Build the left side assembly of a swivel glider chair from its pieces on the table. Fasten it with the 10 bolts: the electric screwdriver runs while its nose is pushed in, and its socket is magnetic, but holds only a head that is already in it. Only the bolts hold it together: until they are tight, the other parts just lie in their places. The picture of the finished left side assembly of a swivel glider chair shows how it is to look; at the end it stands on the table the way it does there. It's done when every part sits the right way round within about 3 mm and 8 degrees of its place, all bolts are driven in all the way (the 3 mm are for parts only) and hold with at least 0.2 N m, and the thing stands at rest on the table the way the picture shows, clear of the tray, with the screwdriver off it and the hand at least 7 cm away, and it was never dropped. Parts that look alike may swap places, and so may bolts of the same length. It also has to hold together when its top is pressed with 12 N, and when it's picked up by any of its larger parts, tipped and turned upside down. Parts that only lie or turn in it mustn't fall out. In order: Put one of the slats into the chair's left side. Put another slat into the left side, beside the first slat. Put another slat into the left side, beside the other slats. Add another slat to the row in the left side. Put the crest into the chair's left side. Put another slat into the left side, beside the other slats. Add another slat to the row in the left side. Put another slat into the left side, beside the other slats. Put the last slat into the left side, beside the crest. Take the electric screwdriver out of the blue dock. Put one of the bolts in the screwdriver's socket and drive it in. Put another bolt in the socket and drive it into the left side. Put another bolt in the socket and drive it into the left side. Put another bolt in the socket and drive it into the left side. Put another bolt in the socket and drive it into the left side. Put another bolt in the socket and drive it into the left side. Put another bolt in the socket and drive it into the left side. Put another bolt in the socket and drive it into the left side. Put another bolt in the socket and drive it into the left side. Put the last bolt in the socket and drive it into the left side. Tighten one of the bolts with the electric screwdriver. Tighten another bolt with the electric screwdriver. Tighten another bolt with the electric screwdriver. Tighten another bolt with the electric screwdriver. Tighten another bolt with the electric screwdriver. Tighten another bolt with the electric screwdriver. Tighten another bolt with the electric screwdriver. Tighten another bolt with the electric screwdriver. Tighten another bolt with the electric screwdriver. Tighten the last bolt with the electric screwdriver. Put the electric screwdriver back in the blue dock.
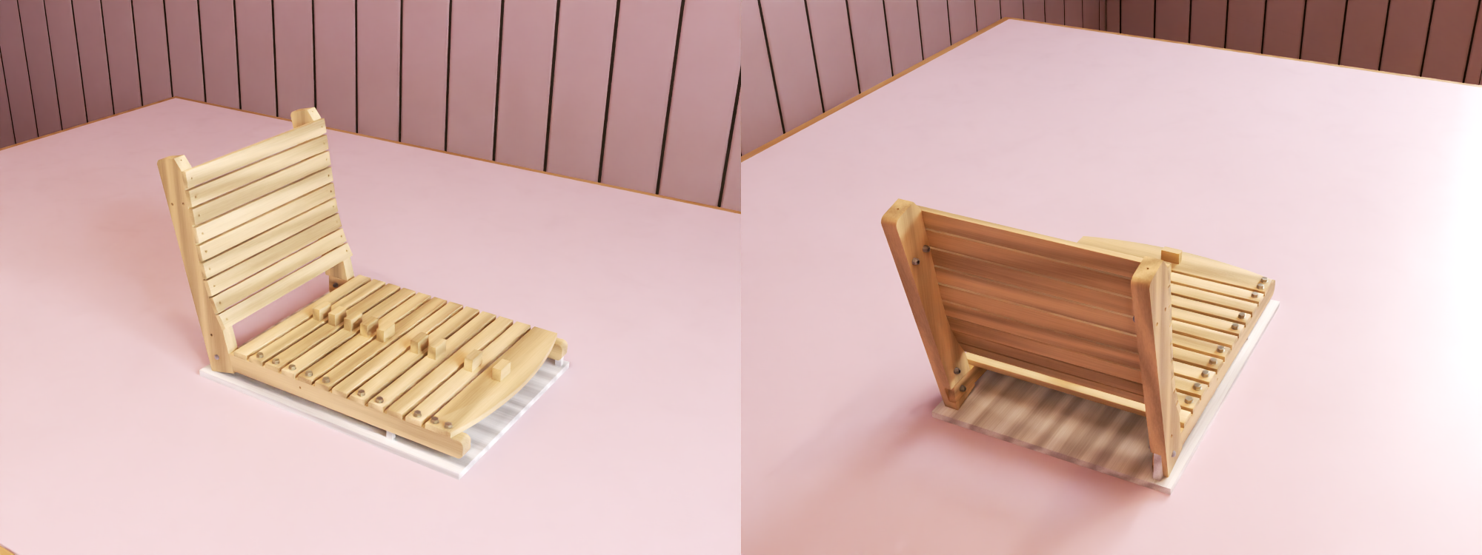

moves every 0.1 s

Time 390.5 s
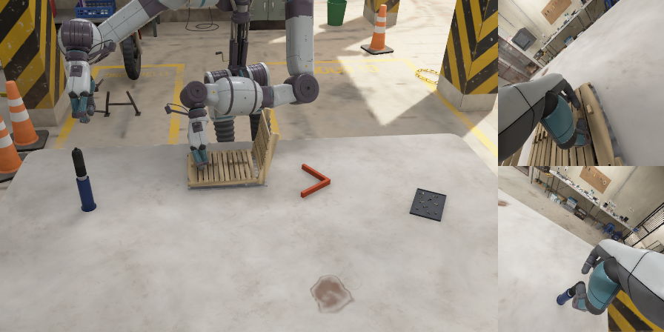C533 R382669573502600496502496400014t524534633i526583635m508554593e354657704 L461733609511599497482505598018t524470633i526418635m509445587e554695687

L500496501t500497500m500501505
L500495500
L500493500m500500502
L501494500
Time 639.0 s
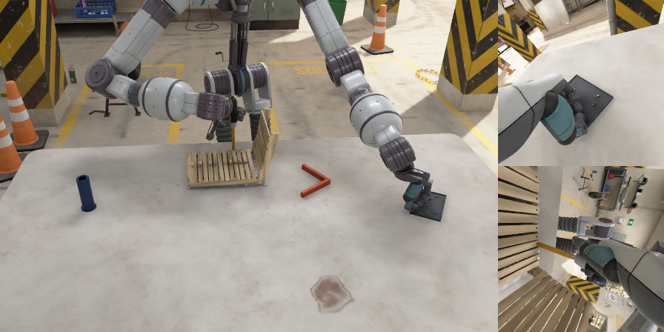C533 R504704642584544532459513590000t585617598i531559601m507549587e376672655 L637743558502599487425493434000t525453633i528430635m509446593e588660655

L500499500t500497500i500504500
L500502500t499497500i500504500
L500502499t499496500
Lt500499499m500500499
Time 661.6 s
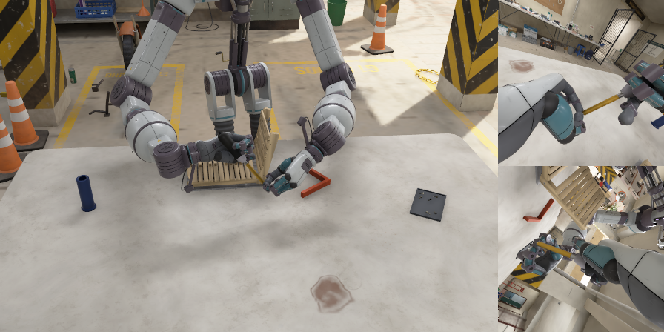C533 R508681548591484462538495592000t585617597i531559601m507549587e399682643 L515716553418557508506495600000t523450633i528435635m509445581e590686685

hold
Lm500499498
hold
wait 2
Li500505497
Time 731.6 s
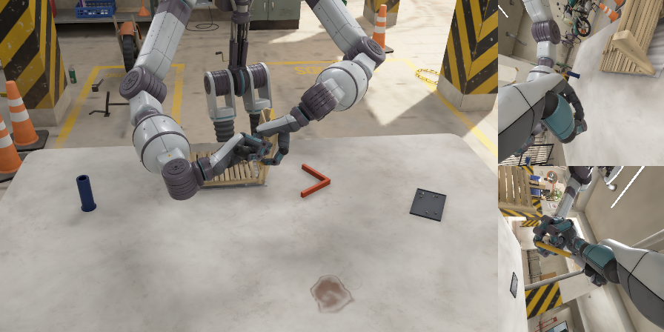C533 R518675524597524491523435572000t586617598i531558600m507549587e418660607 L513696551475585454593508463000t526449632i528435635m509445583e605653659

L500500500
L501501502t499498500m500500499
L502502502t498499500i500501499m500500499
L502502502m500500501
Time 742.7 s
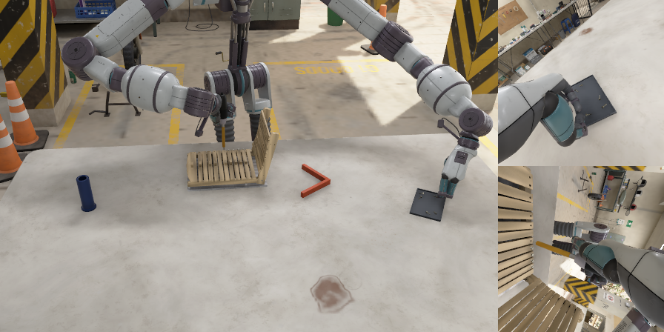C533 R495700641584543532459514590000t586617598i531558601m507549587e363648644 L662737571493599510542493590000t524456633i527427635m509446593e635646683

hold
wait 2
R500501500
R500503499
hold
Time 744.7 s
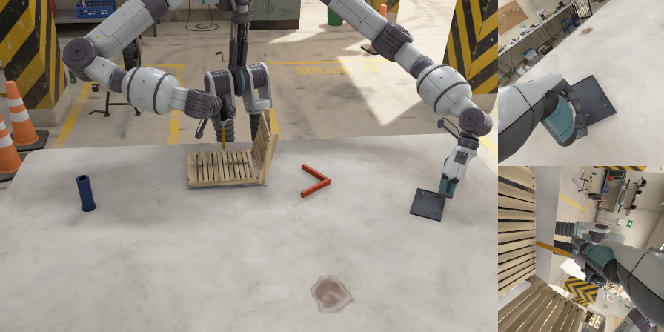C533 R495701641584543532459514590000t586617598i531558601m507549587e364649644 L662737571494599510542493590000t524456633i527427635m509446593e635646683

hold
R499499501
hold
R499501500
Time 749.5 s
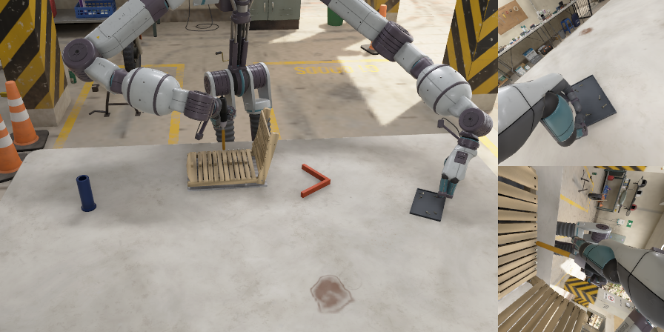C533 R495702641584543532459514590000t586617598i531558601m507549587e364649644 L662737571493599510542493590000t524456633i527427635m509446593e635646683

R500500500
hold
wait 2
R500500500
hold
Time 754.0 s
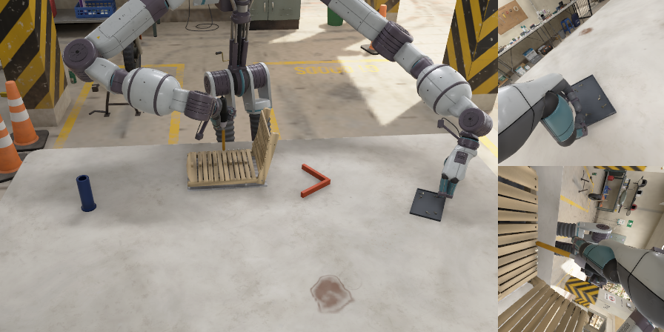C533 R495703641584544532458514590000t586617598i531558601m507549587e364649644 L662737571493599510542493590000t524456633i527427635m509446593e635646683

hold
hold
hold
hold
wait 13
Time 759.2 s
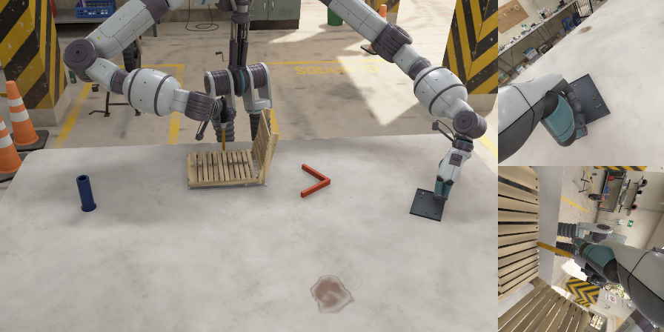C533 R496704641584544532458514590000t586617598i531558601m507549587e364650644 L659740573493599510541493591000t524456633i527427635m509446593e636649687

R499503500 L499505500
L500504500
R500503500 L500505499
L500504499
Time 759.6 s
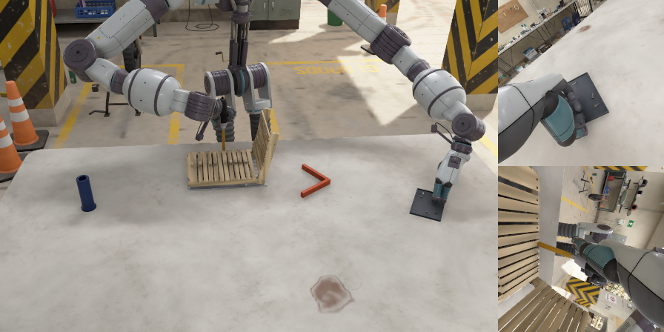C533 R496704641584544532458514590000t586617598i531558600m507549587e364650644 L659742573493599510541493591000t524456633i527427635m509446593e635650686

hold
hold
Lt500498500i500502500
Lt500496501i500504501
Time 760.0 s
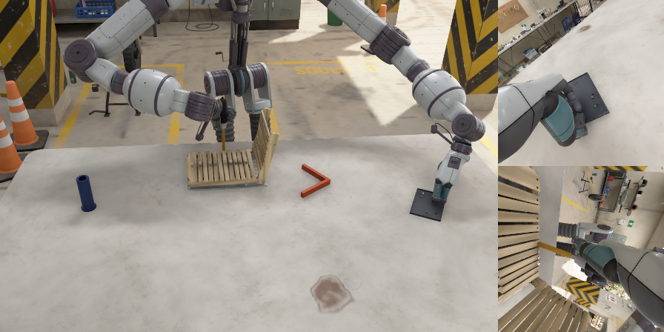C533 R496704641584544532458514590000t586617598i531558601m507549587e364650644 L659743573493599510541493591000t524456633i527428635m509446593e634650685

hold
Lt500496501i500504501
Lt500496500i501504501
Lt500499499i500501500
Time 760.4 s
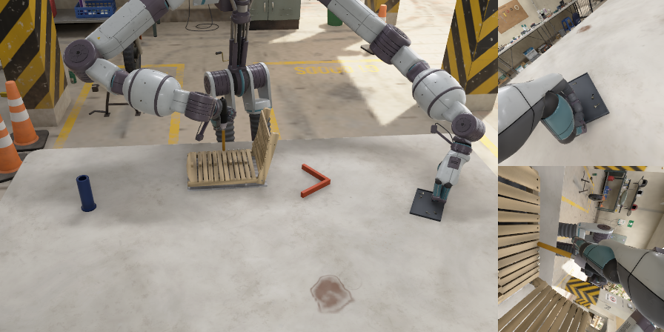C533 R495704641584544532458514590000t586617598i531558601m507549587e364650644 L659742573493599510541494591000t524451634i528433635m509446593e634650685

Lt500497498i500503499m500500498
Lt501494497i501505497m500501496
Lt501496498i501504498
Li500503499m500500496
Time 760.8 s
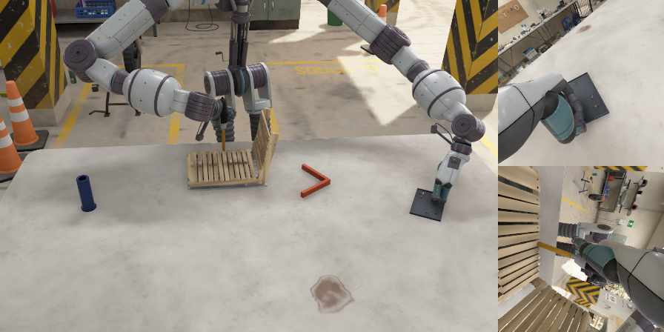C533 R496704641584544532458514590000t586617598i531558601m507549587e364650644 L659743573493599510541494591000t524450633i528434635m509446590e634650685

L501500501t500497499m500500496
L501498500m500500496
L501496500m500500497
L501493500m500499498
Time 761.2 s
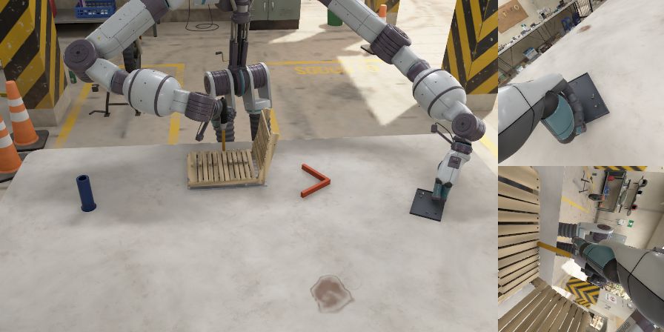C533 R496704641584544532458514590000t586617598i531558601m507549587e364650644 L659742573493599510541493591000t524450633i528434635m509446585e635650686

L501492500t501496498i501503498m500499498
L499490500i501504498m500499498
L499490500t501495497i501505497m500500497
L500492500m500500497
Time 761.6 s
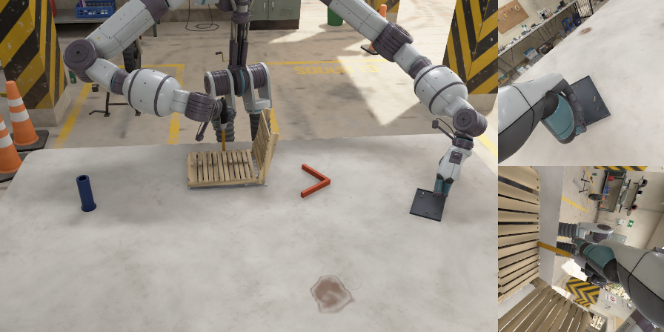C533 R496704641584544532458514590000t586617598i531558601m507549587e364650644 L659738573494599510541493591000t524450633i528434635m509445582e637648688

L500494500
Lm500499498
hold
hold
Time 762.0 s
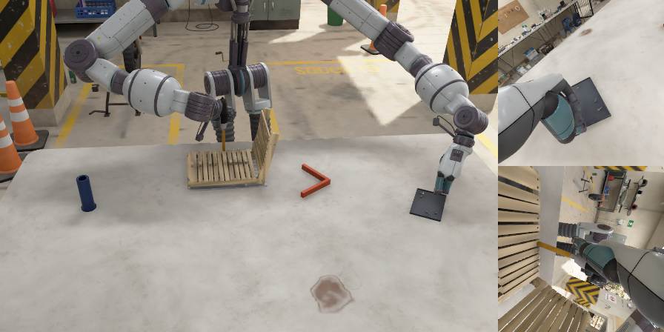C533 R496704641584544532458514590000t586617598i531558600m507549587e364650644 L659736573493599510541493591000t524450633i528434635m509444579e638648689

hold
hold
hold
hold
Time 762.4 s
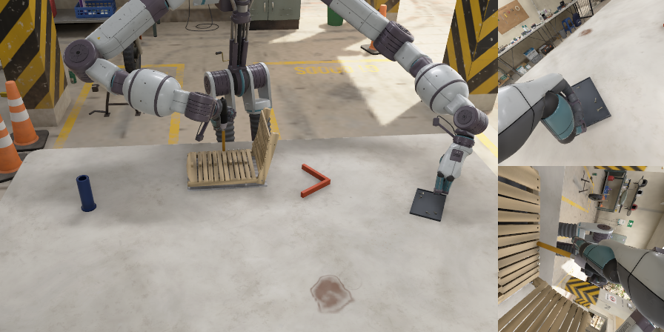C533 R496704641584544532458514590000t586617598i531558600m507549587e364650644 L659736573493599510541493591000t524450633i528434635m509444579e638648689

hold
hold
hold
hold
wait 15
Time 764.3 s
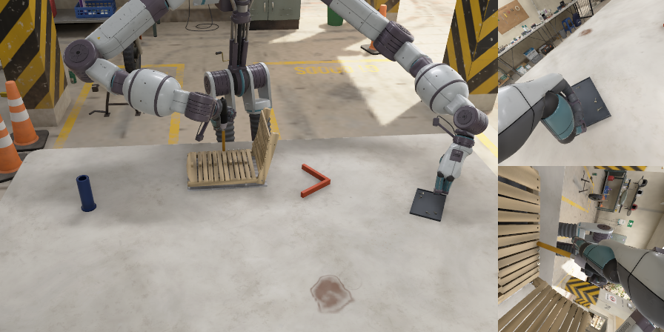C533 R496704641584544532458514590000t586617598i531558601m507549587e364650644 L659736573493599510541493591000t524450633i528434635m509444579e638648689

hold
hold
hold
hold
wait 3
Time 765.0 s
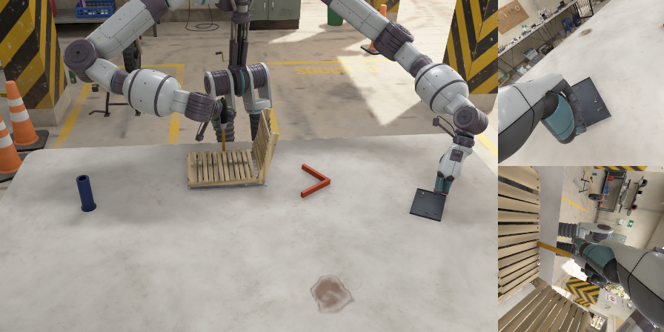C533 R496704641584544532458514590000t586617598i531558600m507549587e364650644 L659736573493599510541493591000t524450633i528434635m509444579e638648689

hold
hold
hold
hold
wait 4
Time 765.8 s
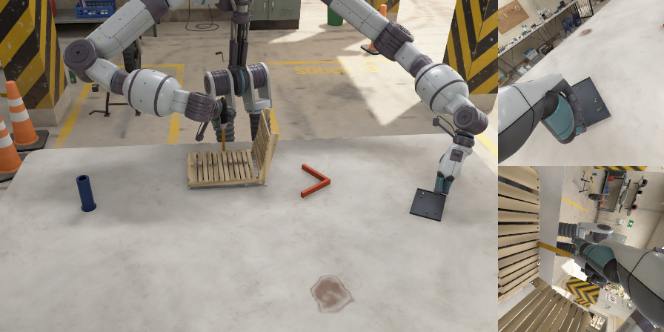C533 R496704641584544532458514590000t586617598i531558600m507549587e364650644 L659736573493599510541493591000t524450633i528434635m509444579e638648689

hold
hold
hold
hold
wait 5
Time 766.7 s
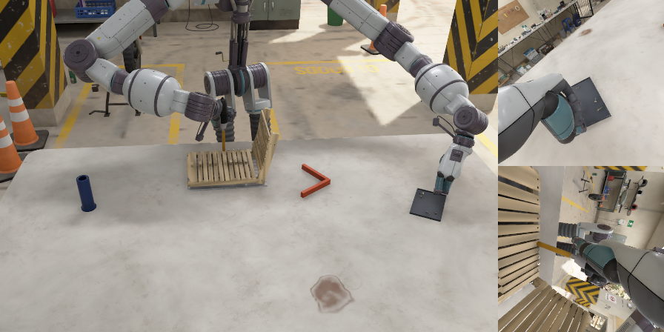C533 R496704641584544532458514590000t586617598i531558600m507549587e364650644 L659736573493599510541493591000t524450633i528434635m509444579e638648689

hold
hold
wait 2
L500499500
R500500501 L497491500500501500500
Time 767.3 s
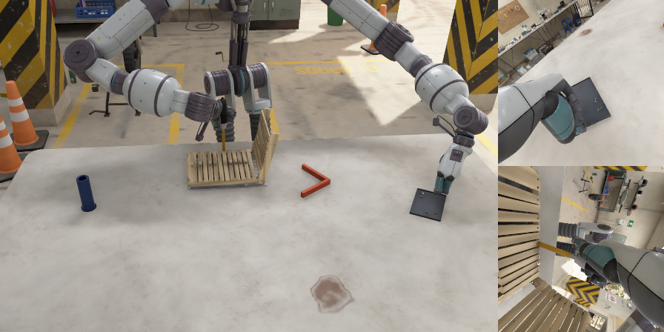C533 R496704641584544532458514590000t586617598i531558600m507549587e364650644 L659736573493599510541493591000t524450633i528434635m509444579e638648689

R499498500 L494480501499502499500
R495496498502500495500 L490470502497503499500e517490521
R490495496504500491500 L486464504496505499500
R486494495506500488500 L482459502495506498500
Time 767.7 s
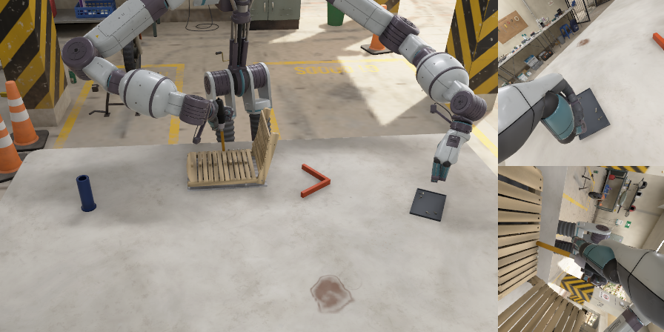C533 R494703640587537533459514590000t586617598i531558601m507549587e362648645 L655724573496600507545496589000t524450633i528434635m509444579e645644697

R483495494507500486500 L480458500494507498500
R482496493506500485500 L478457501493507498500
R482497492506500485500 L476457504493508498500e514488520
R482499492507500486500 L474458505493509498500
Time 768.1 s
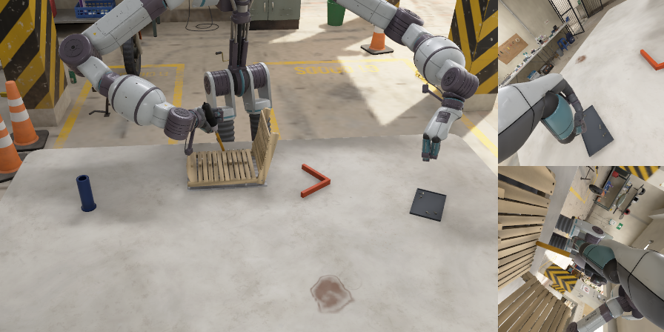C533 R485700637593511536463514592000t586617598i531558601m507549587e359647650 L645703574502600495556503583000t524450633i528434635m509444579e651640706

R483499492507500486500 L472459503493509498500
R488498494505500491500 L469462502493509498500
R495495497 L467464502492509498500
R498492499 L465469504492509498500e505493510
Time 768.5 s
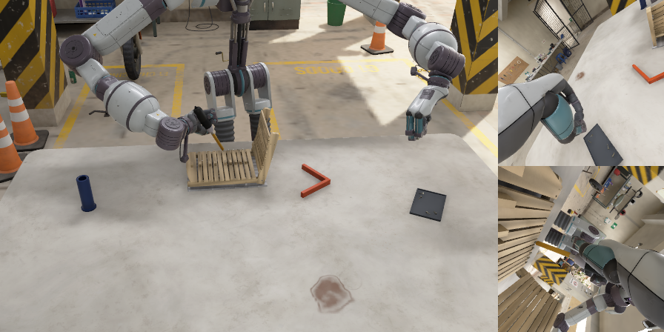C533 R481698635593499536464513592000t586617598i531558600m507549587e359649652 L631686575505598483567510574000t524450633i528434635m509444579e654636712

R497489499 L461475505492510498500
R498483496500501501500 L458480504492510497500
R500477492502501502500 L456485504492510497500
R508471480505503505500 L454488504491510497500
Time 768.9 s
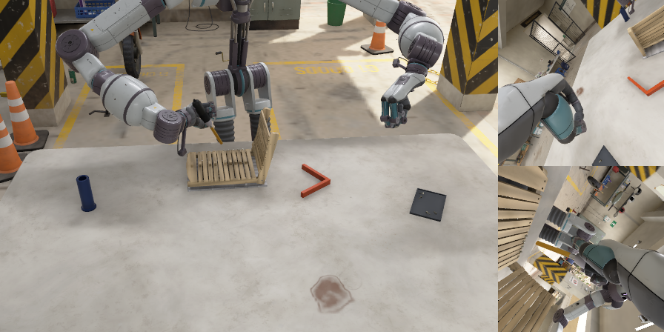C533 R480691633594499535465511593000t586617598i531558600m507549587e357644651 L615678576506596472576514563000t524450633i528434635m509444579e655635715

R517469468507505507500 L452491504491510497500
R522471462509506508500 L452496504491510497500e498506499
R523473461510506509500 L452499504491511497500
R522476461511507509500 L452501504491511497500
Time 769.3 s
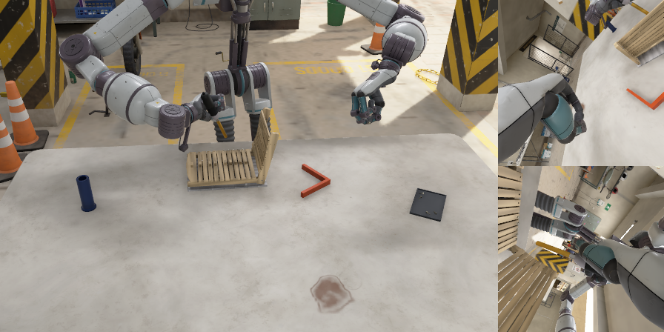C533 R490677615596508527473493596000t586617598i531558600m507549587e362646643 L592676578506590456587517547000t524450633i528434635m509444579e654638715

R522479460512508509500 L452500505491510497500
R523484460512508510500 L452502506492510497500
R524485459512509511500 L453501505492510497500
R524485459512509511500 L454502505492509497500
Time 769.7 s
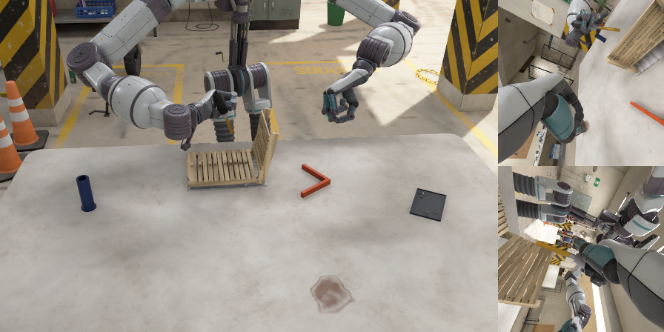C533 R500670597596519519487472595000t586617598i531558600m507549587e371650634 L571676579503583445593517531000t524450633i528434635m509444579e651644712

R523486459512509510500 L453503505492509497500
R523488460512509510500 L452504504492509497500
R523490460512509511500 L451503504492509498500
R522491460512509511500 L450504504493508498500e486513485
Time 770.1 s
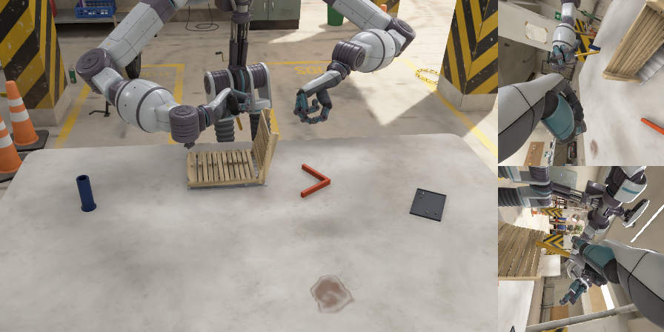C533 R510666579594530512503454589000t586617598i531558600m507549587e380652625 L549677581499576435597516517000t524450633i528434635m509444579e645650707

R521491460512509511500 L451505504493508497500
R520490458512509511500 L453505503493508497500
R519489456511509511500 L456507504494507498500
R520487456510509510500 L460506502495506499500
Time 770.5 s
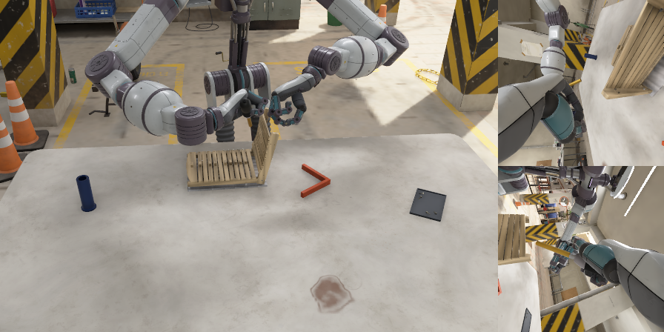C533 R519661560590543508521440578000t586617598i531558600m507549587e391650615 L529679582495570429599513505000t524450633i528434635m509444579e638657700

R520487458509508510500 L463505501496505499500
R518489465507506507500 L467503499497503499500
R515491474504504505500 L473501498498502499500
R510500488502503503500 L482498495
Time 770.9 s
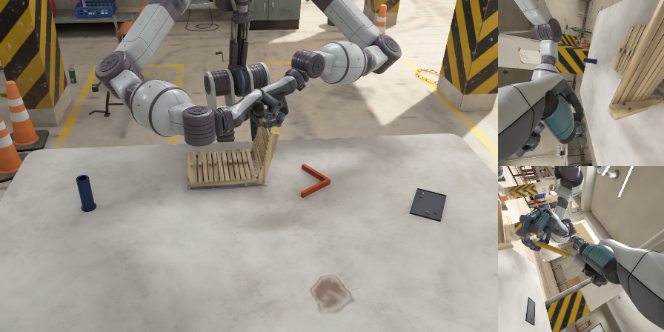C533 R525657547587549508531436570000t586617598i531558600m507549587e402647606 L517681581493567426599512501000t524450633i528434635m509444579e630662693

R506506499 L490494492
R503507503 L495494493
L499496496
L501498497
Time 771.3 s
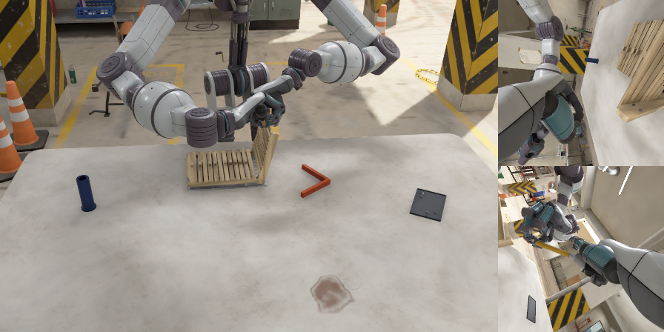C533 R527659547586550506532435569000t586617598i531558600m507549587e403648606 L514678578493567426599511500000t524450633i528434635m509444579e628662689

L501499498
hold
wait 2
Lt500495498
hold
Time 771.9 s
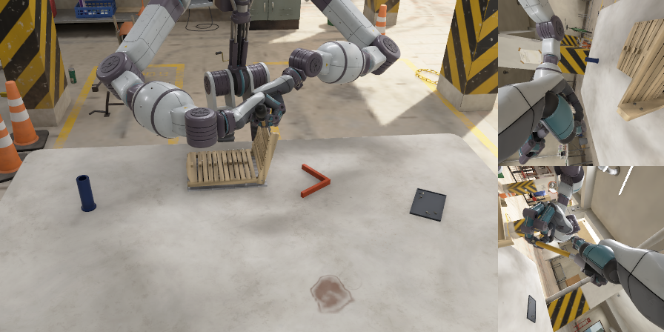C533 R527659547586550506532436569000t586617598i531558600m507549587e402648606 L514678578493567426599511500000t524450633i528434635m509444579e628661689

hold
hold
hold
hold
hold
hold
hold
hold
Lt501495498
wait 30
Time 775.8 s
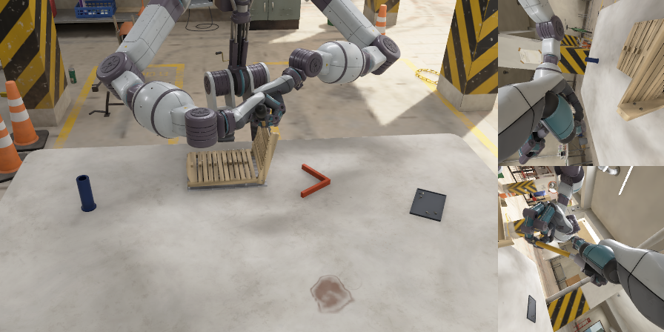C533 R527659547586550506532436569000t586617598i531558600m507549587e402648606 L514678578493567426599511500000t524450633i528434635m509444579e628661689

L499498498501500500500
L499497495502501499500
L499497495502501499500
L499497496
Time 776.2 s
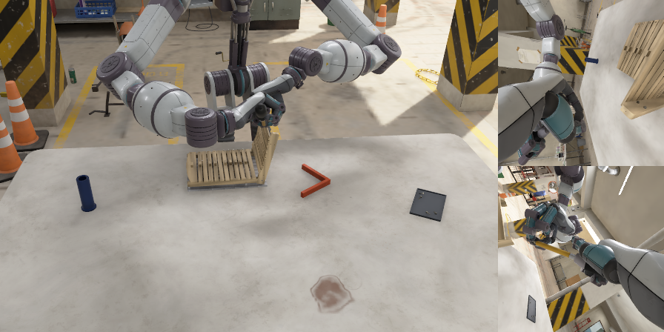C533 R527659547587550506532436569000t586617598i531558600m507549587e402648606 L514677576492569428599511500000t524450633i528434635m509444579e627659686

L499497498
R500499501 L500497499
L500498499
L499498498
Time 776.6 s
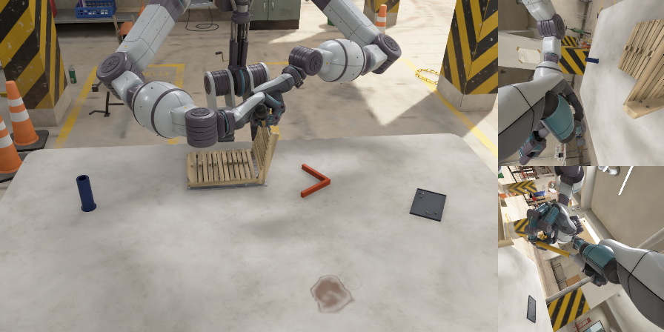C533 R527659547586550506532436569000t586617598i531558600m507549587e402648606 L514676575493569428599511500000t524450633i528434635m509444579e627659685

L500498498
L501498498t501496498
L501499497t501498499i501503498m500501501
Lm500501503
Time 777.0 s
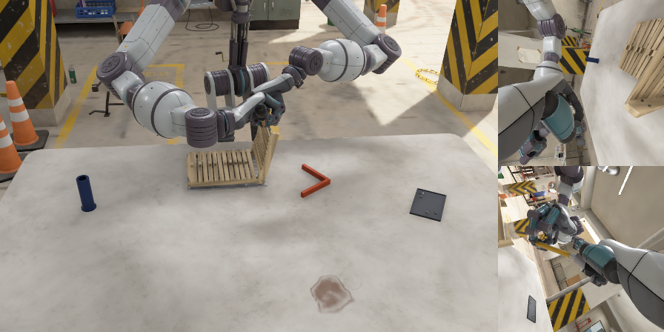C533 R527659547586550506532436569000t586617598i531558600m507549587e403648606 L514676575492569428599511500000t525450633i528434635m509445580e627659685

L500500498m500501504
L500501498
L500501498501499500500m500500502
L500501498503499500500
